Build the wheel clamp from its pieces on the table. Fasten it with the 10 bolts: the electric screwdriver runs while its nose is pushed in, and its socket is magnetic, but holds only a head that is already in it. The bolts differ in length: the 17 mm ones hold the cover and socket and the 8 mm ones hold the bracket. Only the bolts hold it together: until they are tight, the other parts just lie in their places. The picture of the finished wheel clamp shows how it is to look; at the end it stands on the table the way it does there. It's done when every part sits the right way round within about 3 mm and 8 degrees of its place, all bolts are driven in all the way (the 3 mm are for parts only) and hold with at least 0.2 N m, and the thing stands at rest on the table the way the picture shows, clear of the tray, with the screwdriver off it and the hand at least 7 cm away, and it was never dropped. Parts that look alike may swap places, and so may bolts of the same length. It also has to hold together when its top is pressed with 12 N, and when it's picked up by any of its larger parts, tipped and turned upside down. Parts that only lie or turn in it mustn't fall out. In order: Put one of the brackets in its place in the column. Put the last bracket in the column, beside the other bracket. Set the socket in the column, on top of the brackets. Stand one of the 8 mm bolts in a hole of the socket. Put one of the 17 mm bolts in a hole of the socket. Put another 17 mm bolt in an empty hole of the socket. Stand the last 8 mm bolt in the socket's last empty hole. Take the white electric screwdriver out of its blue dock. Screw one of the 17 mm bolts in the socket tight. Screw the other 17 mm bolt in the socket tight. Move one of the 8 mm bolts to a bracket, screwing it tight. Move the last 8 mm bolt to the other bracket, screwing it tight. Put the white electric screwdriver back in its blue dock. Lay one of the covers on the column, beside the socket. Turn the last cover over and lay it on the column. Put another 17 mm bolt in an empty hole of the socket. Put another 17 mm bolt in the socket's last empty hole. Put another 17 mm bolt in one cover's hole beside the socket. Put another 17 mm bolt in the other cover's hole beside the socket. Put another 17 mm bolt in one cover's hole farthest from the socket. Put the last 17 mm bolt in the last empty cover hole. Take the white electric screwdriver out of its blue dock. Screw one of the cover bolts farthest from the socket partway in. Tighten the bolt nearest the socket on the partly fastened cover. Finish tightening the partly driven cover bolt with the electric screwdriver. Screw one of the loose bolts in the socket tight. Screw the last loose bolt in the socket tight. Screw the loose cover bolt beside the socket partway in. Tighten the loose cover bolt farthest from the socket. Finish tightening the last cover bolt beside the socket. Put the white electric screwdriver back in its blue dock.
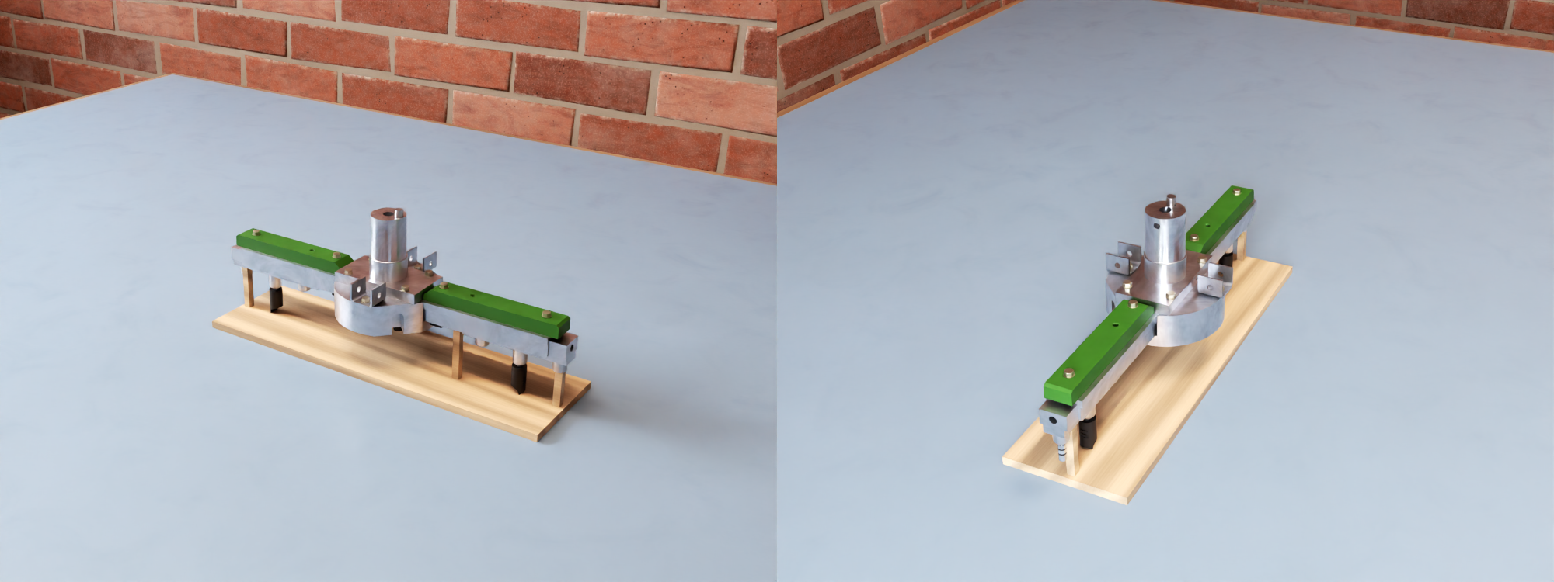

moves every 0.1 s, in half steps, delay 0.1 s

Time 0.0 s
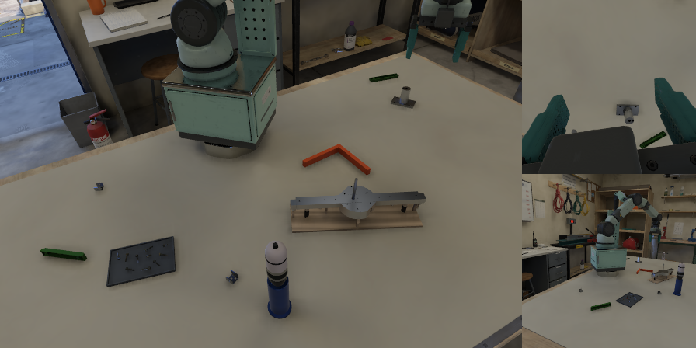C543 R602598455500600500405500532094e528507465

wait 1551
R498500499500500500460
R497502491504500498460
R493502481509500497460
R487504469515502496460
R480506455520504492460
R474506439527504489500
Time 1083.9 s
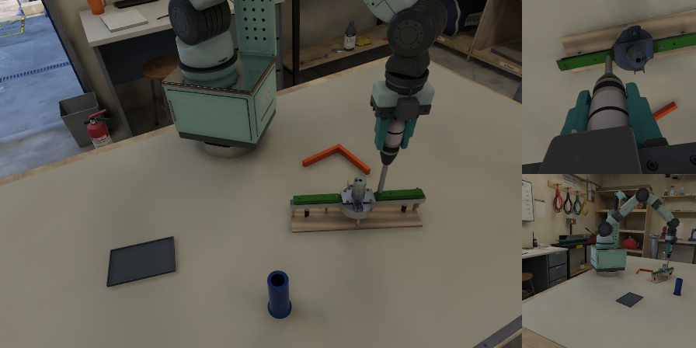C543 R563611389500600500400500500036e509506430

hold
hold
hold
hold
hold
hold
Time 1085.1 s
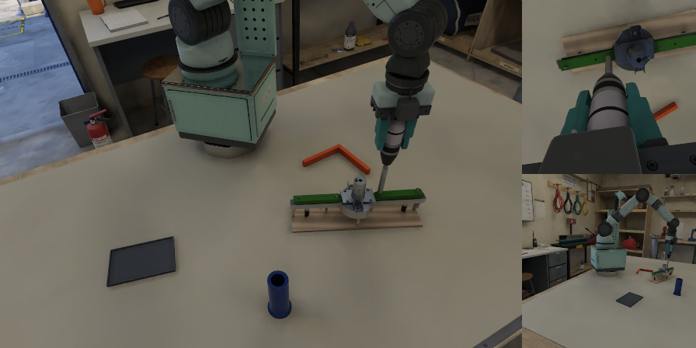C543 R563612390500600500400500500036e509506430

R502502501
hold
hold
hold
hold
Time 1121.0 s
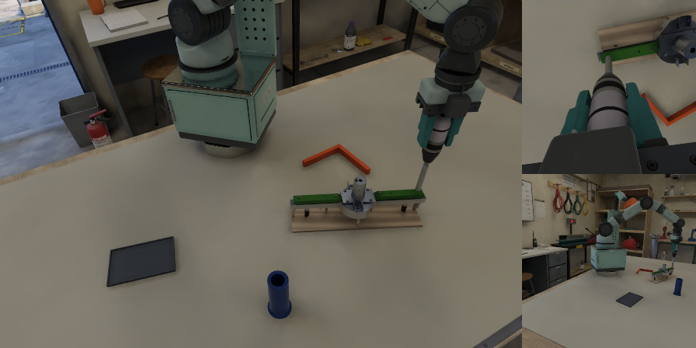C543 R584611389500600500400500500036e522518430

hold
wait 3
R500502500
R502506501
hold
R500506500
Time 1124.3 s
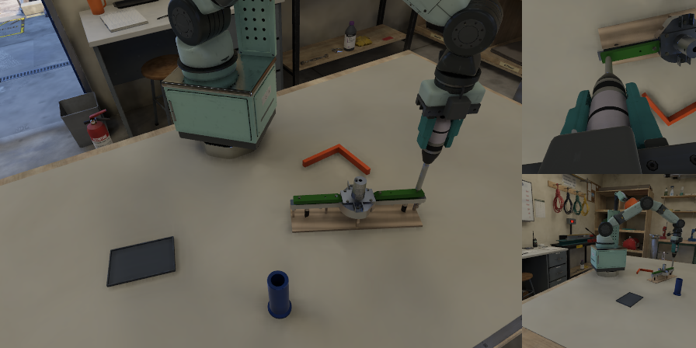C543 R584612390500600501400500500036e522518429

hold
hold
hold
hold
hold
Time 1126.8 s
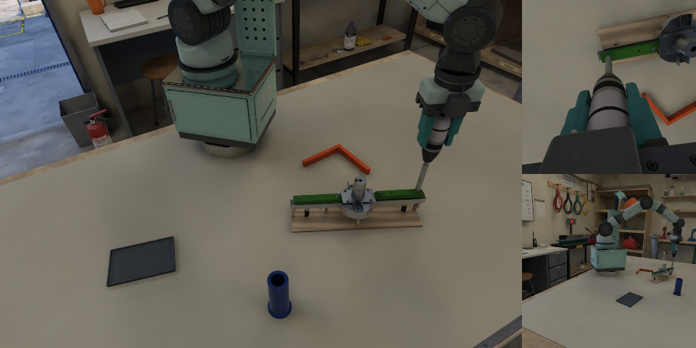C543 R584611390501600500400501500036e522518430

hold
hold
hold
hold
hold
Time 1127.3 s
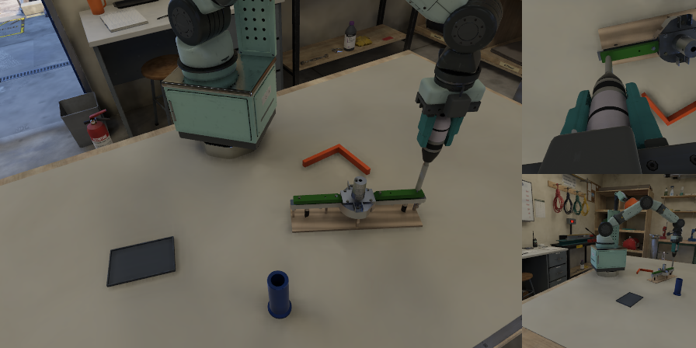C543 R584611390501600500400501500036e522518430

hold
hold
hold
hold
hold
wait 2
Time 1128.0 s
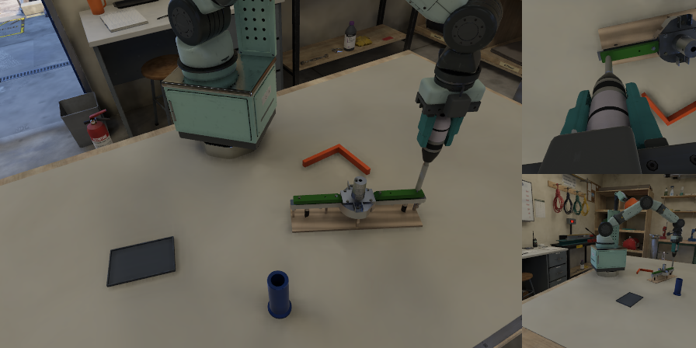C543 R584611390501600500400501500036e522518430

hold
hold
hold
hold
hold
hold
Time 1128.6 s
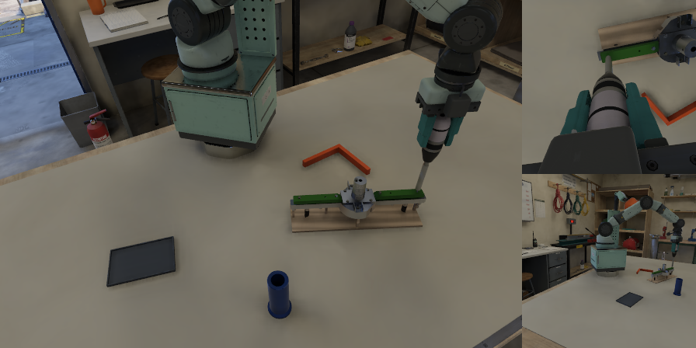C543 R584611390501600500400501500036e522518430

hold
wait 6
R501500498
hold
R501500496
R502500494
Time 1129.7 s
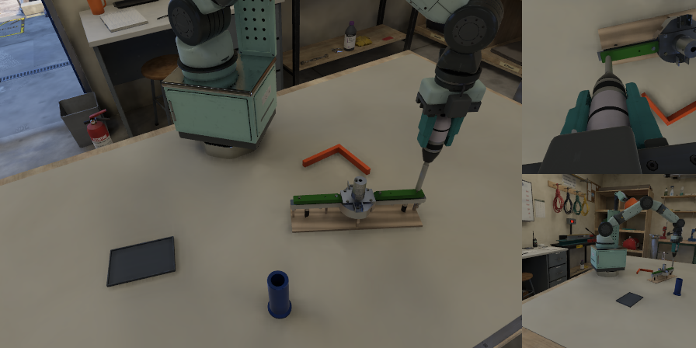C543 R584611390500600500400500500036e522518430

R502500497
R503500502
R504500505
R501500506
hold
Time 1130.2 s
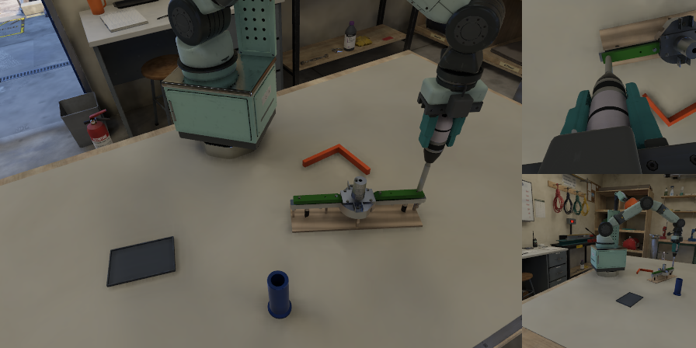C543 R585611389500600499400500500036e523518430

R498500503
R498500503
R496498502
R494498501
R496500499
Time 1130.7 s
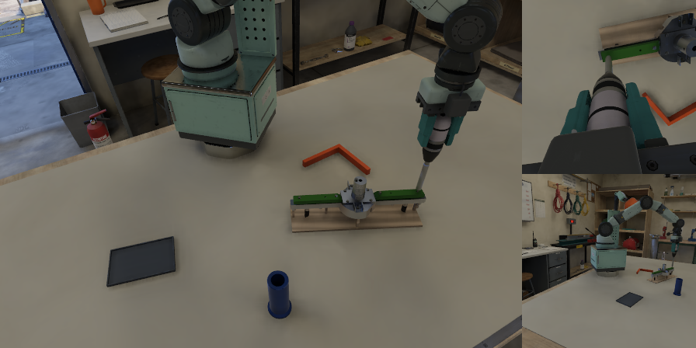C543 R584611390501600499400501500036e522517430

R497500498
R495500497
R496500495
R499500494
R501500496
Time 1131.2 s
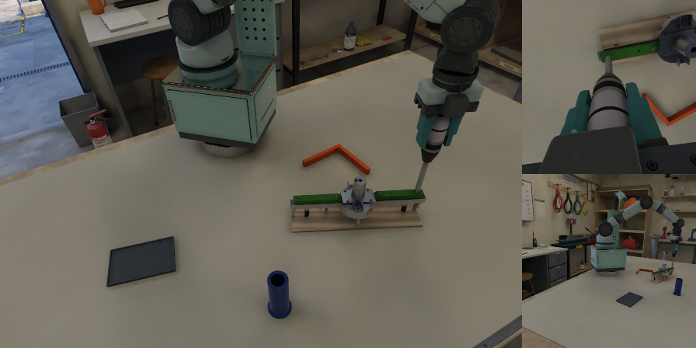C543 R584611390502600500400502500036e521517430

R503500499
R503500502
R503500502
hold
R500498500
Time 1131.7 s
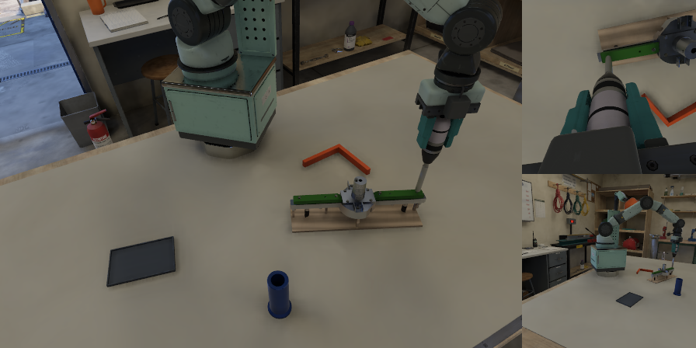C543 R584612389500600500400500500036e522518430

R500498500
hold
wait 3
R500502500
R500506500
R500510500
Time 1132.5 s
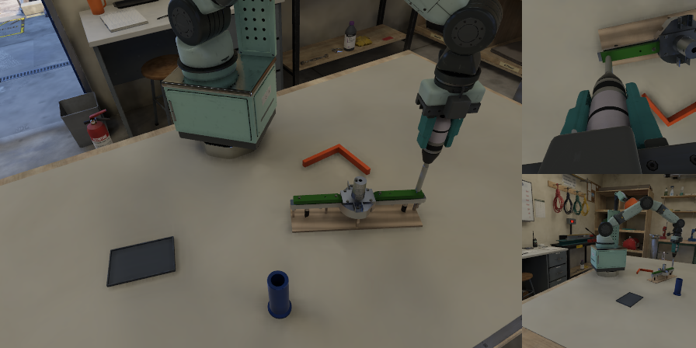C543 R584612390500600500400500500036e522518430

R500510500
hold
hold
R500508500
hold
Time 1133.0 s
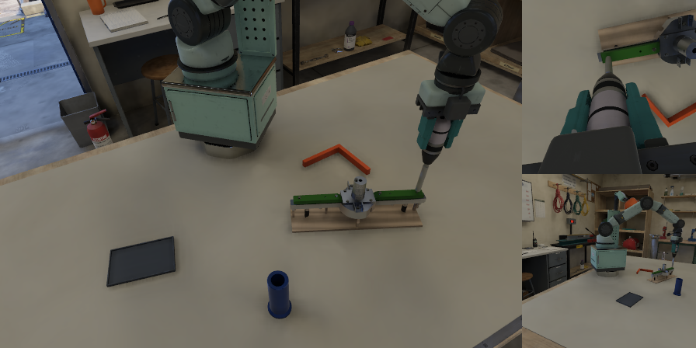C543 R584613390500600500400500500036e523518429

R500508500
hold
R500508500
hold
R499508502
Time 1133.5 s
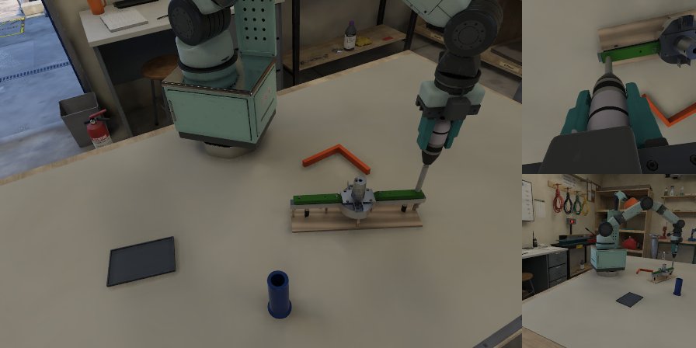C543 R584613389500600500400500500036e523519429

hold
R500508500
hold
hold
hold
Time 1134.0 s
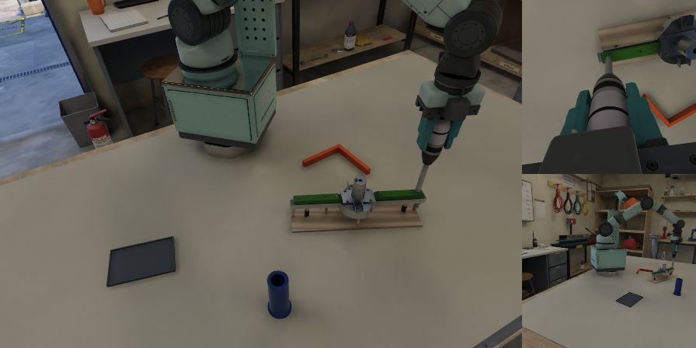C543 R584613390500600500400500500036e523519429

R500510500
hold
hold
hold
hold
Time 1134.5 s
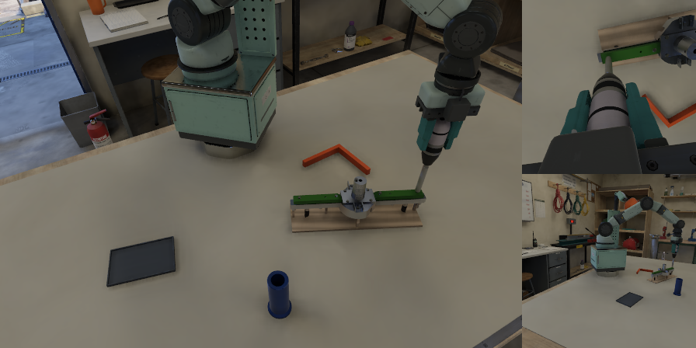C543 R584613389500600500400500500036e523519429

hold
hold
hold
R499508502
hold
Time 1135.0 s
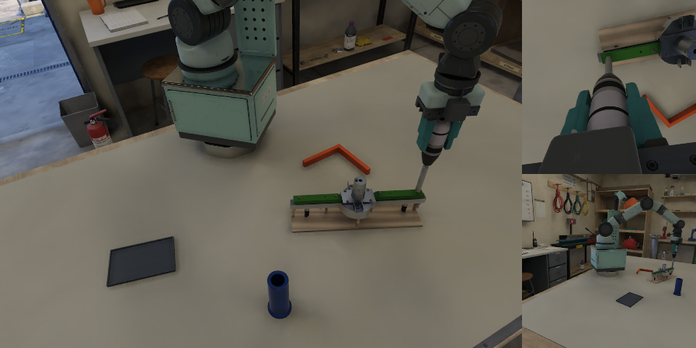C543 R584613390500600500400500500036e523519429

R500508500
hold
hold
hold
R499510502
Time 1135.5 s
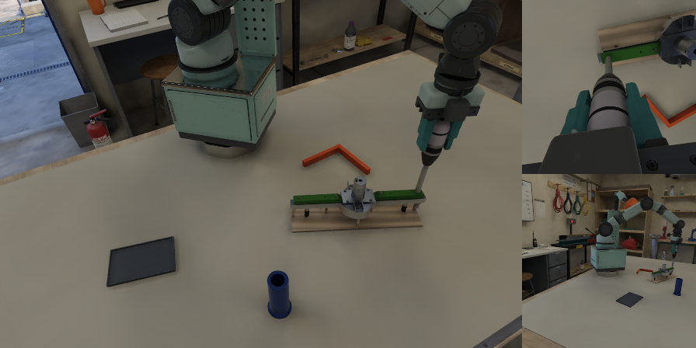C543 R584614390500600500400500500036e523519429

hold
R500506500
R500506500
R500510500
hold
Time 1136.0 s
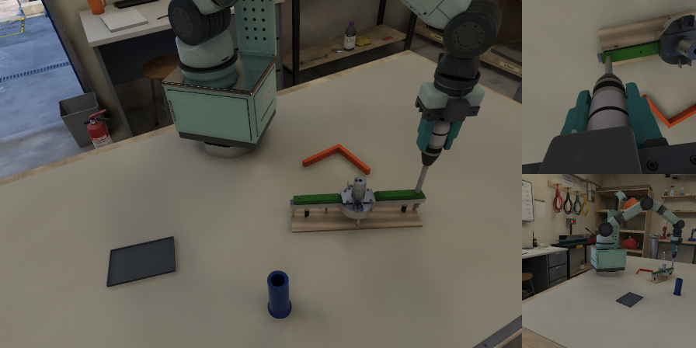C543 R584614390500600500400500500036e523519429

hold
hold
hold
hold
hold
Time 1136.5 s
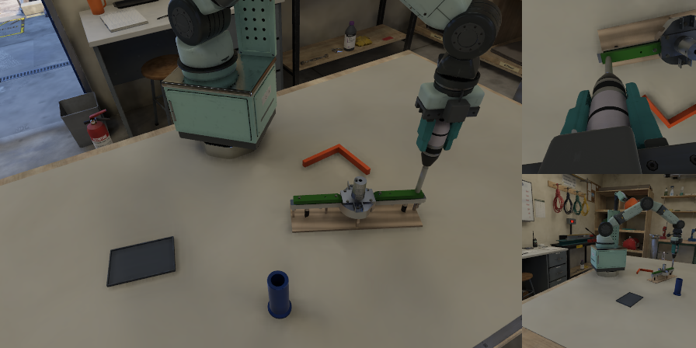C543 R584614390500600500400500500036e523519429

hold
hold
hold
hold
hold
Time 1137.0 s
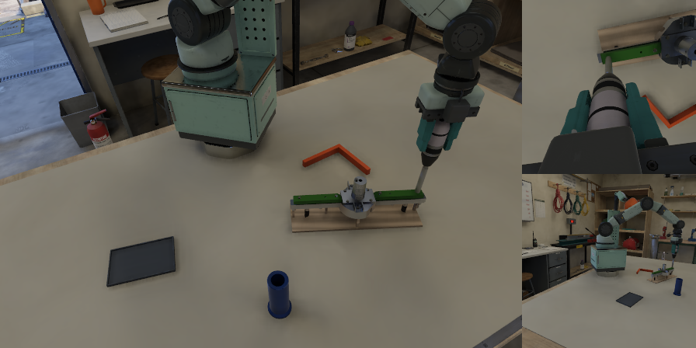C543 R584614390500600500400500500036e523519429

hold
R500508500
hold
hold
R499508502
